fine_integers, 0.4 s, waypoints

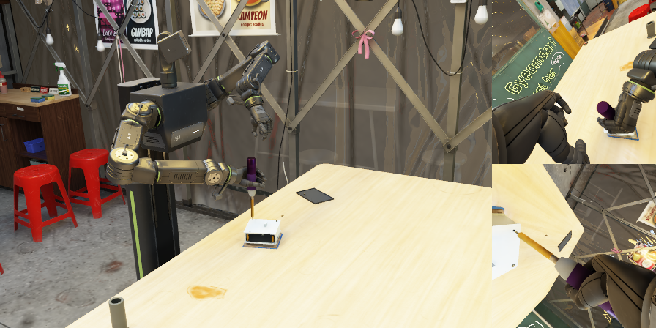R 516 -76 190, 87 37 -32, -43 89 -13, 0, tips 13 38 101, 18 41 104, 5 38 101, -10 39 102, -23 39 90. L 484 -33 343, 1 0 -100, -86 51 0, 30, tips 12 -10 91, 13 -69 91, 6 -37 62, -8 -34 55, -18 -33 50. Base. Camera 1445 -1531 837, -54 78 -31, 83 55 -5
51578,-7649,18978,-5051,18303,1858,0,1304,3789,10126,1795,4110,10379,464,3763,10075,-1049,3884,10209,-2272,3876,9010,48359,-3294,34301,-15568,27212,0,3037,1229,-981,9119,1279,-6883,9133,557,-3673,6185,-825,-3425,5526,-1805,-3286,5019,0,0,0

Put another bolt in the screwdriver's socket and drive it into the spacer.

51613,-7687,18706,-5058,18330,1847,46,1703,6229,8739,1493,1712,8778,409,3547,9967,-1048,3877,10210,-2421,3706,8990,48344,-3295,34312,-15566,27213,4,3071,1217,-1011,9156,1271,-6852,9153,556,-3718,6193,-826,-3428,5539,-1809,-3332,4945,2,-2,0
